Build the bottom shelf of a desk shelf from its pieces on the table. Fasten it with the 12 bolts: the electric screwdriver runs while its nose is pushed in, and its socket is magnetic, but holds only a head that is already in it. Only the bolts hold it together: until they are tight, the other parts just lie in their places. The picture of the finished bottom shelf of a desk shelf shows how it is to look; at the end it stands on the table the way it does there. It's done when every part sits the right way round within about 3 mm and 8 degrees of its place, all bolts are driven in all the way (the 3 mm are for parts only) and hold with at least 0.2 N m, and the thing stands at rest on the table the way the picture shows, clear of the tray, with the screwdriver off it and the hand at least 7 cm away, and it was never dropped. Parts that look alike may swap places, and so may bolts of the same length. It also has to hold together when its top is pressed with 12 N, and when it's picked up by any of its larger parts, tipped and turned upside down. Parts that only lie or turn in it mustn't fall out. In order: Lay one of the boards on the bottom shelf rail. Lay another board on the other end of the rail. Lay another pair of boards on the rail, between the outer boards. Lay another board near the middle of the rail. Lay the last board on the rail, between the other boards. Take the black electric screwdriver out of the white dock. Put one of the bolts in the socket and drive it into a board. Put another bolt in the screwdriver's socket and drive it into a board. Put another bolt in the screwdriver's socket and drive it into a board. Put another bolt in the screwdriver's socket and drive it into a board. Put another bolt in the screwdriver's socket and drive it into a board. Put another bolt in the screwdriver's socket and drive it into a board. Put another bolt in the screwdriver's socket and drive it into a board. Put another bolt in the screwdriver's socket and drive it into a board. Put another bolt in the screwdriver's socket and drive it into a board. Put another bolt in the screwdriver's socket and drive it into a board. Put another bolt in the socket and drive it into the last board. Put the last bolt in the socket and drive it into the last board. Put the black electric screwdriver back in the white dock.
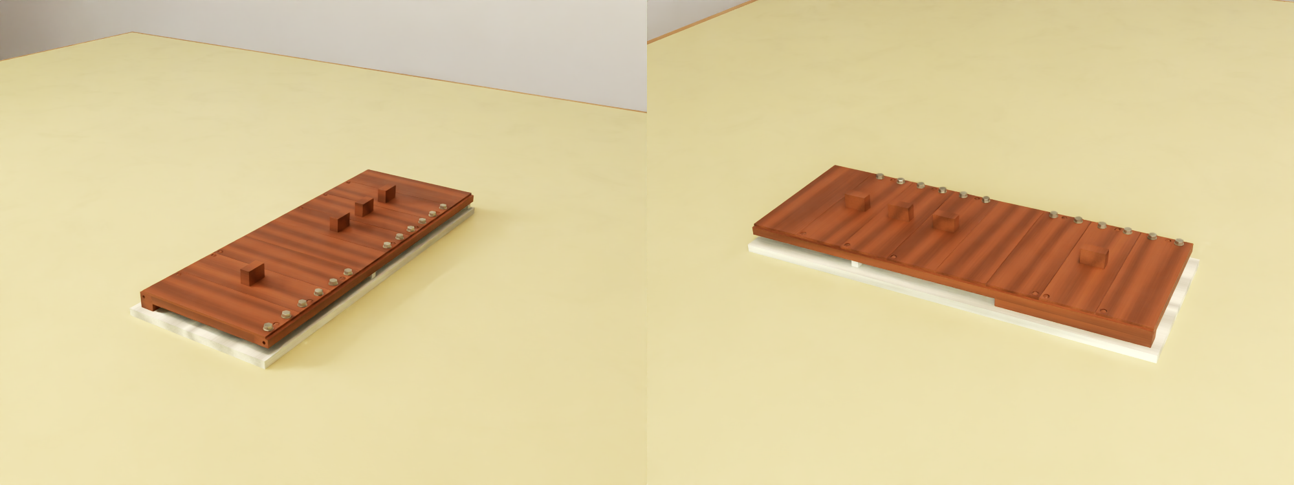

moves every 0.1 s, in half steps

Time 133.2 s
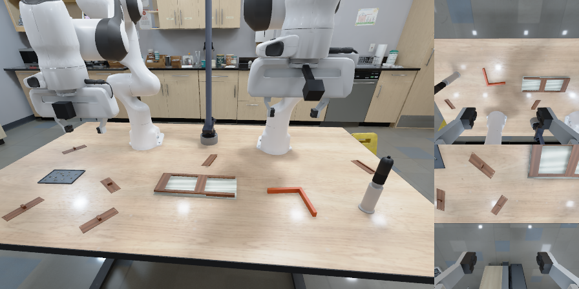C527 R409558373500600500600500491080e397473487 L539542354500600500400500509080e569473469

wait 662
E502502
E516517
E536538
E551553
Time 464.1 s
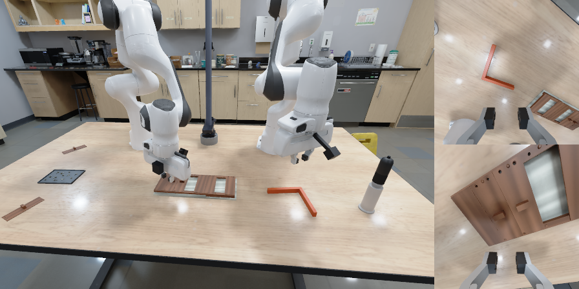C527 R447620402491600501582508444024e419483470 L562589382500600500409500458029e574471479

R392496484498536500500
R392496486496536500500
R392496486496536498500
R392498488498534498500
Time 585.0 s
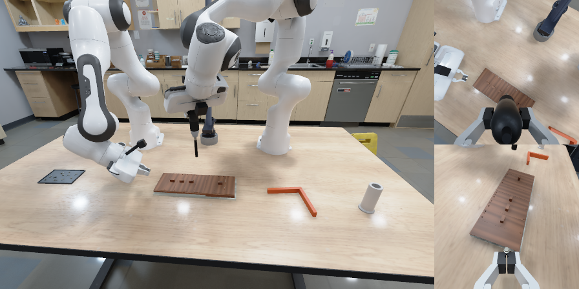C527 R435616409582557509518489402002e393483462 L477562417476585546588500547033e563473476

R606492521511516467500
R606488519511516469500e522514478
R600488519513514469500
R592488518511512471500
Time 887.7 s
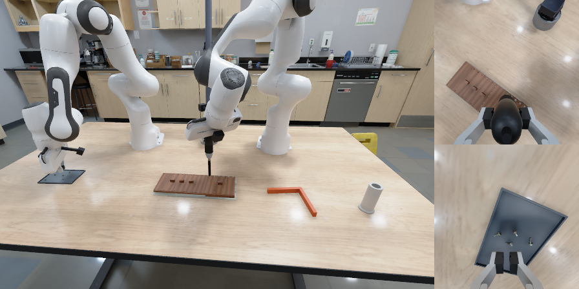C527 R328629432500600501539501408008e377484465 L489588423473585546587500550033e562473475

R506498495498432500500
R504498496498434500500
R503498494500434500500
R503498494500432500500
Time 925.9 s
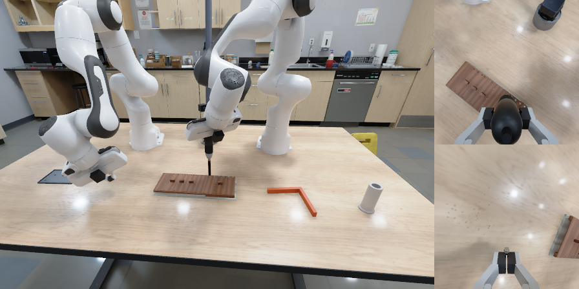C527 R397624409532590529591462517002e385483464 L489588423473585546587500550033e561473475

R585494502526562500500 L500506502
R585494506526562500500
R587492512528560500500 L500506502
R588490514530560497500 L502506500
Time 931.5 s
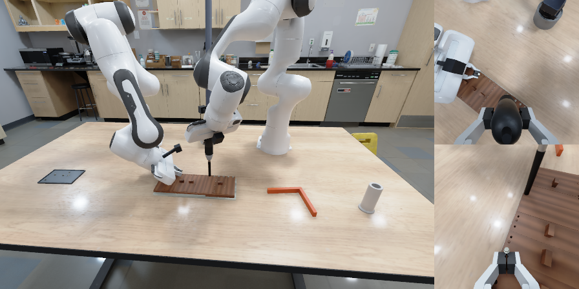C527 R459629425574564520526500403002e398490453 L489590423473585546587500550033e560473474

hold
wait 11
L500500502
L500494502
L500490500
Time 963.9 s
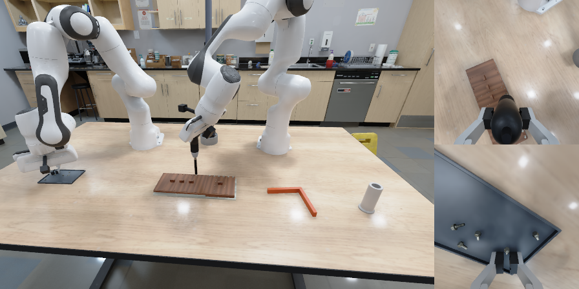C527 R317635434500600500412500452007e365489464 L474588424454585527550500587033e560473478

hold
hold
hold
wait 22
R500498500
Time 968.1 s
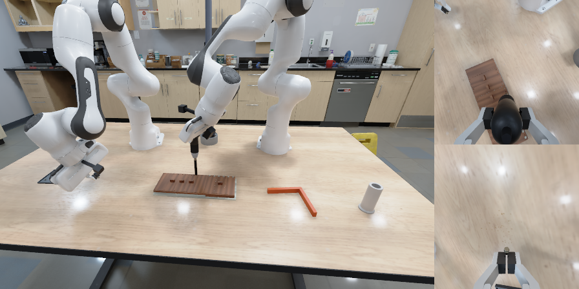C527 R380625413527592528464537414002e387482465 L474588424454585527550500587033e560473478

R603494487495476470500
R606496491493478468500 L500504500
R608494496489478467500
R607494503487478467500 L500506502
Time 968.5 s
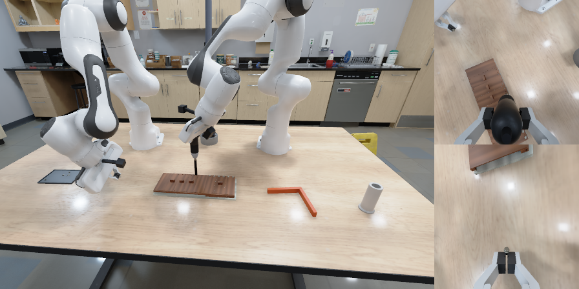C527 R402623412542586529488537408002e389482464 L474588424454585527550500587033e560473478

R609490504485480467500
R609490508483482467500 L500504500
R608490514481482466500 L500502500
R604492523479482466500 L500504502
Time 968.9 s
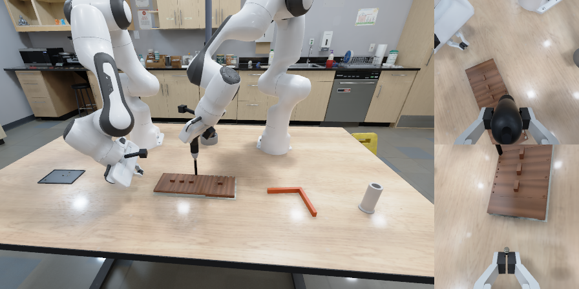C527 R425621414557578526510525404002e393482464 L474588424454585527550500587033e560473478

R601492531477484466500
R596492536477486468500
R586494537479490470500
R571498532484492475500
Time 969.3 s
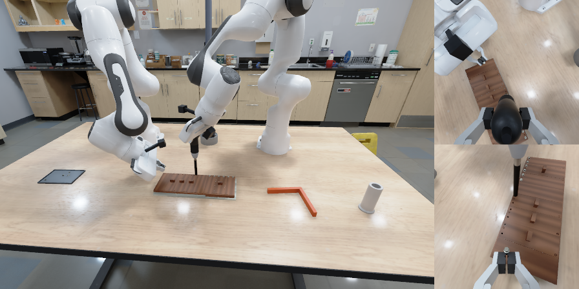C527 R445620422570568521523506403002e396482465 L474588424454585526550500587033e560473478

R554506523489496485500 L498504502
R541512514493498491500
R535518511 L500506500
R531522507
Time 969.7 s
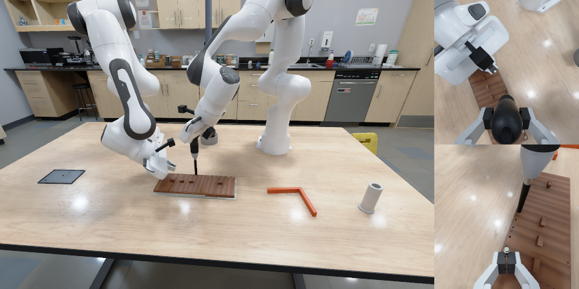C527 R454623425574565520525501403002e398484461 L474589424454585527550500587033e560473478

R525522506
R516522503
R510520499
R504516500
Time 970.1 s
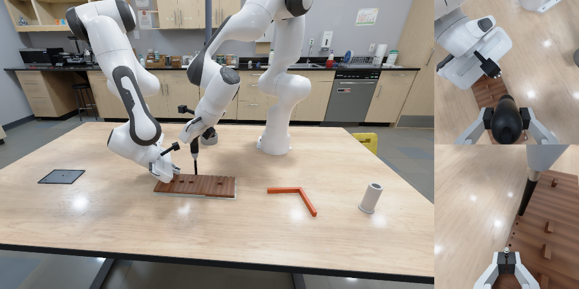C527 R457627425574565520525501403002e398488456 L474589424454585527550500587033e560473477

R500508498
hold
R500504498 L500506502
hold
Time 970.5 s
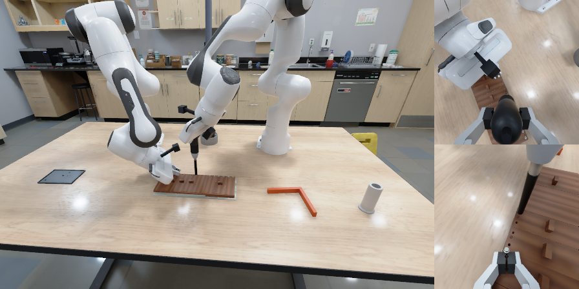C527 R457629425574565520525501403002e398489455 L474589424454585527550500587033e560473477

R500504500
R500502500 L500506500
R500504502
hold
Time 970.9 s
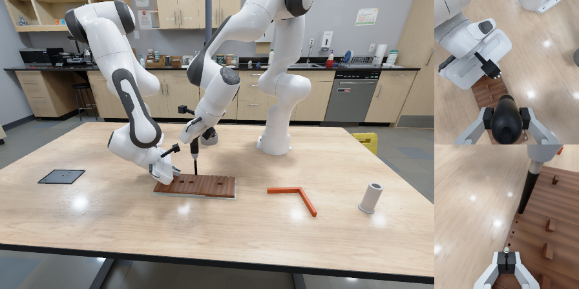C527 R457629425574565520525501403002e398489454 L474589424454585527550500587033e559473477

hold
hold
hold
hold
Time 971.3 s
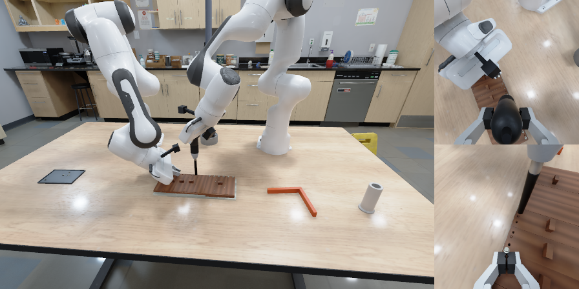C527 R457629425574565520525501403002e398489454 L474589424454585527550500587033e559473477

hold
hold
hold
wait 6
L500506500
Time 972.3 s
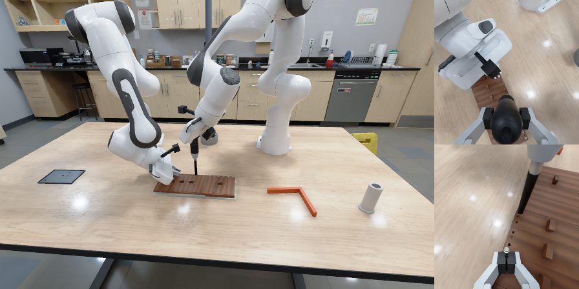C527 R457629425574565520525501403002e398489454 L474589424454585527550500587033e559473477

hold
hold
L500506500
hold
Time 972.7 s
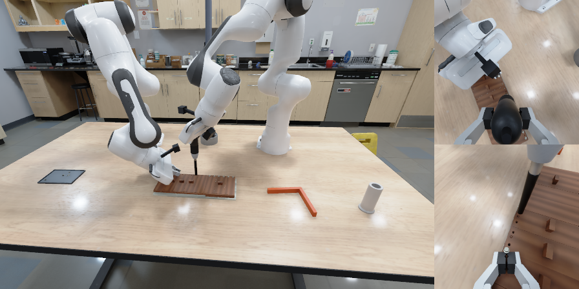C527 R457629425574565520525501403002e398489454 L474589424454585527550499587033e559473477

L498508500
hold
L500506500
hold
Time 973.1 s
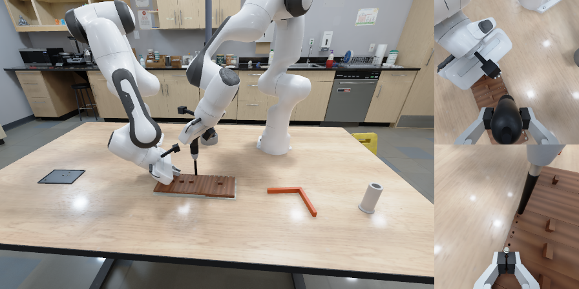C527 R457629425574565520525501403002e398489454 L474589424454585527550499587033e559473477

hold
L500508500
hold
L500508502
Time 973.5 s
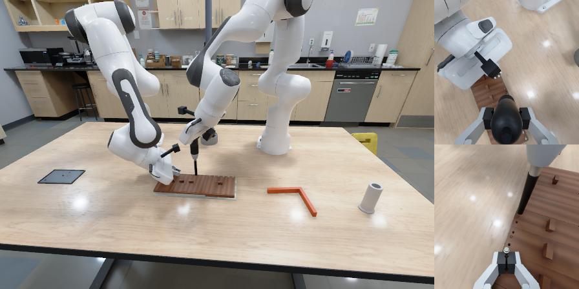C527 R457629425574565520525501403002e398489454 L474590424454585527550499587033e559473477

hold
hold
hold
hold
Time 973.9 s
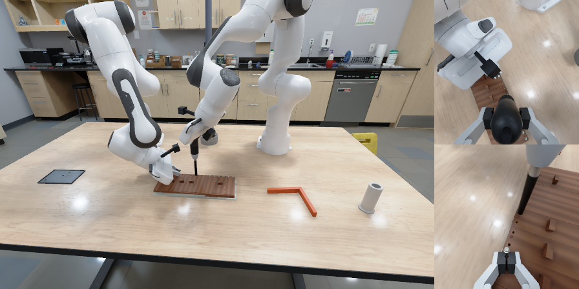C527 R457629425574565520525501403002e398489454 L474590424454585527550499587033e559473477

hold
hold
hold
hold
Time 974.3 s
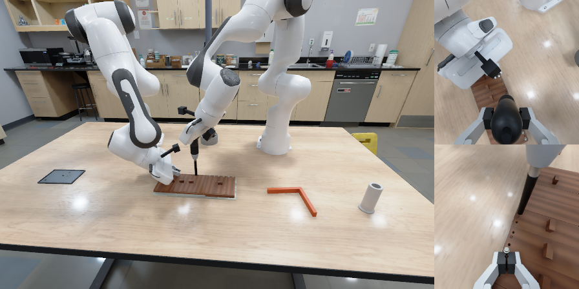C527 R457629425574565520525501403002e398489454 L474590424454585527549499587033e559473477

hold
hold
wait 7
L500500500
L502494500
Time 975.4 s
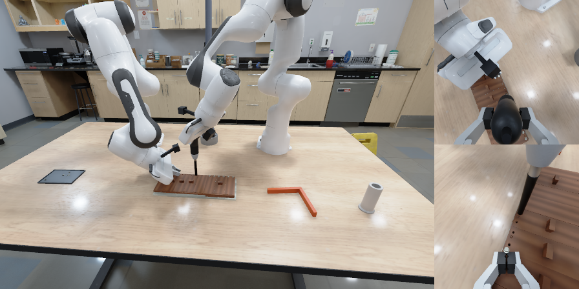C527 R457629425574565520525501403002e398489454 L474589424454585527550499587033e559473477

L502490502
L500484500
L500474500
L502472498
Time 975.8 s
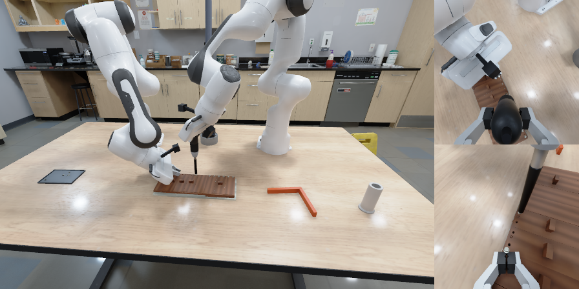C527 R457629425574565520525501403002e398489454 L474587424454585527550500587033e561473479

L500476500
L498482500
hold
L500496500
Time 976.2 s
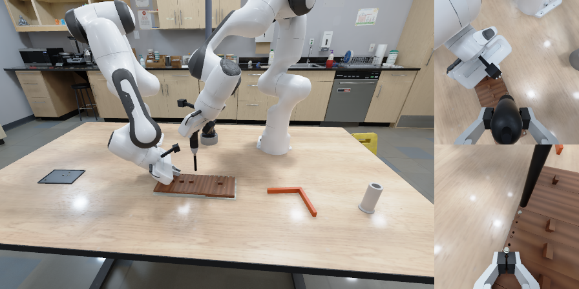C527 R457629425574565520525501403002e398489454 L474583424454585526550500587033e563472480

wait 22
R500500500
R500494500 L502492500
R502482498500500498500 L502484500
R509470493499504492500 L500470498500502500500
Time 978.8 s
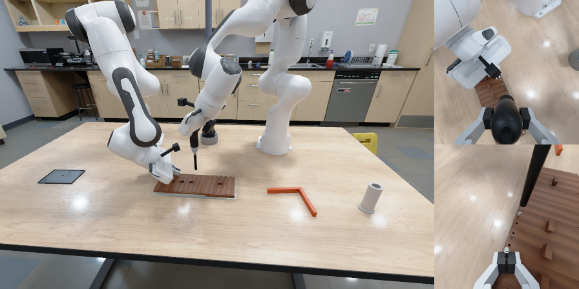C527 R457627425574564520525501403002e398488456 L474582424454585526550500587033e564472481

R519464488501508486500 L500458496500504500500
R537464483502516474500 L501442492500512500500
R550464473503522464500 L505434486500522500500
R555466469506526455500 L506434475500532500500
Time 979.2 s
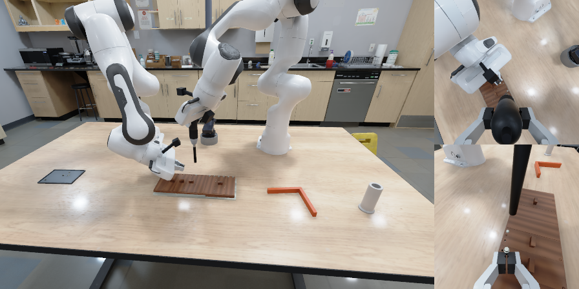C527 R464620421586550511514498401002e397487456 L474571422457585530557500582033e568471484

R555466467506524453500 L507442469500538500500
R548470476505518461500 L507456471500534500500
R539472484504512474500 L506474477500526500500
R528478494503506486500 L505494488502516502500
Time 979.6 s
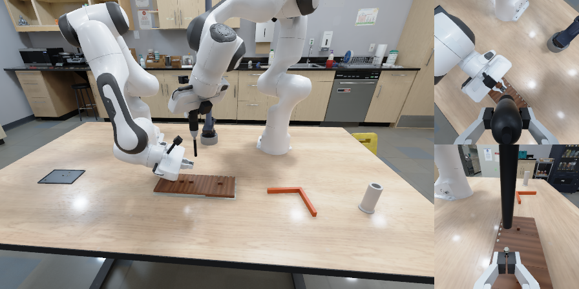C527 R474613416597526500500500400002e393491451 L476561417465585539575500566033e566472481

R520486498501502494500 L502504496
L500506498
R504498500
L500498500
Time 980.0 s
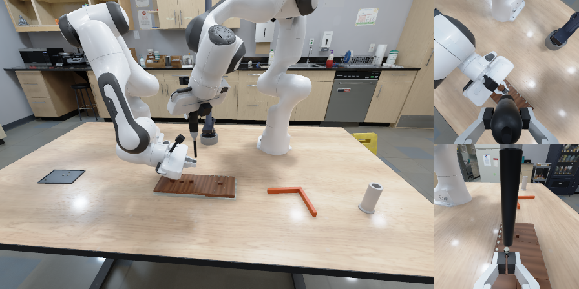C527 R477611416597524500500500400002e394491451 L476562416466584541577500564033e565472479

R500500500
hold
hold
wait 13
L500504500
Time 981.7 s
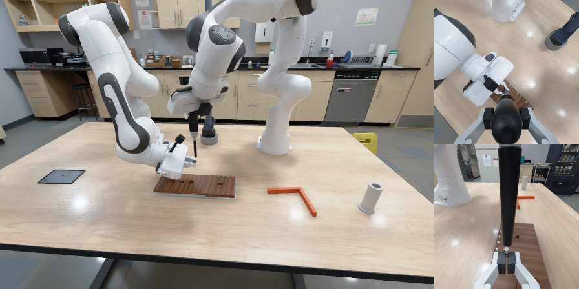C527 R477611416597524500500500400002e394491451 L476562416466584541577500564033e565472479

L500508500
L502512502
L502510502
L502510500
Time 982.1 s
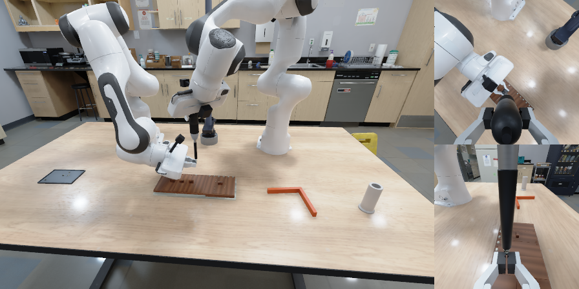C527 R477611416597524500500500400002e394491451 L476565417466584541577500564033e565472479

L500508500
L500506500
hold
L502502500
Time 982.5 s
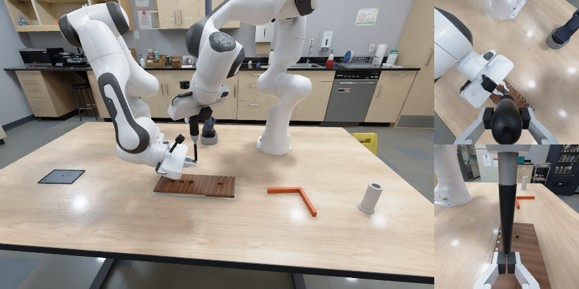C527 R477611416597524500500500400002e394491451 L476566417466584541577500564033e564472478

L502502500
L500502500500498500500
L498500500500494498500
R500498500
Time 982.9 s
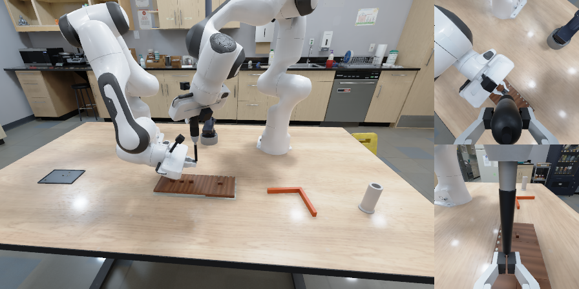C527 R477611416597523500500500400002e394491451 L476567417465585540576500565033e564472479

L502496498
L504498498500504500500
L504498498500506500500
L502500500500508498500
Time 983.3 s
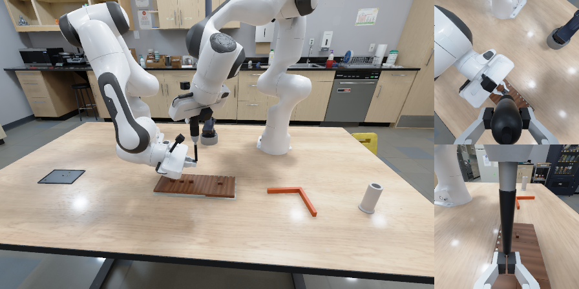C527 R477611416597524500500500400002e394491451 L477567417466584541577500564033e564472478

L502500502500508498500
L500500502500506498500
L498498502
L496498500500498498500
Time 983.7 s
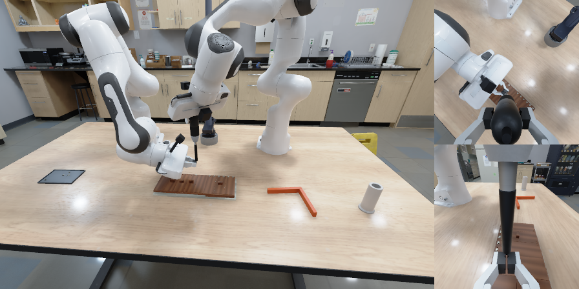C527 R477611416597524500500500400002e394491451 L477567417468585542579500561033e564472478

L498498498500494500500
L502498498500494500500
L502500498
hold
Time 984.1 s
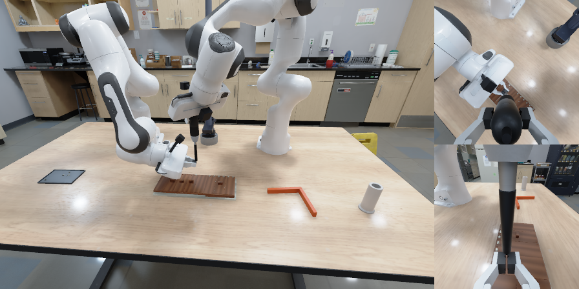C527 R477611416597524500500500400002e394491451 L476567417466585541577500564033e564472478

hold
R500500500
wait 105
R500500500500500500508
hold
hold
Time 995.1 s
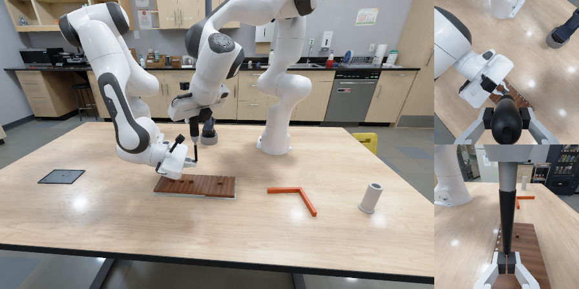C527 R477611416597524500500500400006e394491451 L476567416466585541577500563033e564472478

hold
hold
hold
hold
R496500500
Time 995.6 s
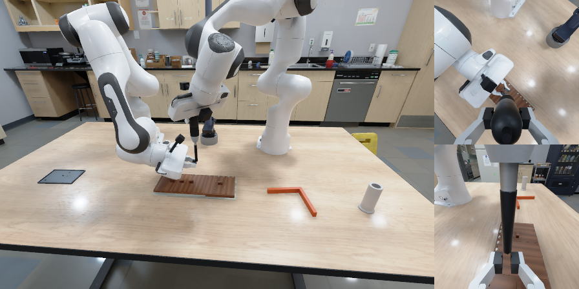C527 R477611416597524500500500400010e394491451 L476567416466585541577500563033e564472478

R488502499
R476502498
R468502499
R470500501
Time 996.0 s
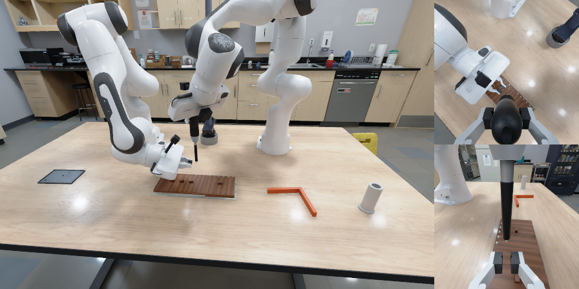C527 R472612416597524499499500400010e392491452 L476567416466585541577500563033e564472478

R476500502
R470502501502500502500 L498502502500496500500
R454504498504500504500 L497508506500492500500
R436506498509498511500 L489516513500484500500
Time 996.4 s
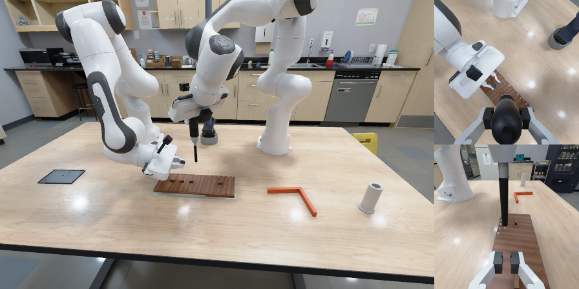C527 R463612416597526500499503400010e390490453 L476568417465585540574500567033e564472478

R424508499514498521500 L482526522500476500500
R409510498519500530500 L476534528500468500500
R397510497523500536500 L476538528500464500500
R391512494525502538500 L482536524498470500500
